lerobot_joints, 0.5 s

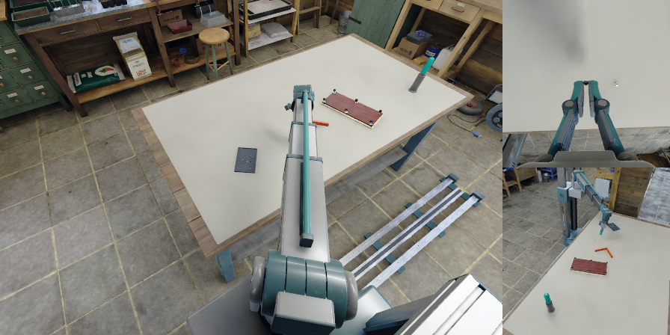R joints 42 81 152 151 -9 -82 -48, 588 -523 71, -12 -10 -99, 13 -99 8, 6. Torso joints 680. Base. Camera 18 130 902, 51 -33 -79, -54 -84 0
{"j1.pos": 41.5, "j2.pos": 81.4, "j3.pos": 151.7, "j4.pos": 150.7, "j5.pos": -8.8, "j6.pos": -82.4, "j7.pos": -47.6, "grip.pos": 6, "t1.pos": 680.0, "forward.pos": 0.0, "left.pos": 0.0, "turn_left.pos": 0.0}

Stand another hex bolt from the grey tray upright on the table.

{"j1.pos": 49.2, "j2.pos": 78.9, "j3.pos": 169.8, "j4.pos": 168.9, "j5.pos": 3.3, "j6.pos": -76.0, "j7.pos": -49.5, "grip.pos": 5, "t1.pos": 680.0, "forward.pos": 0.0, "left.pos": -0.1, "turn_left.pos": 0.0}
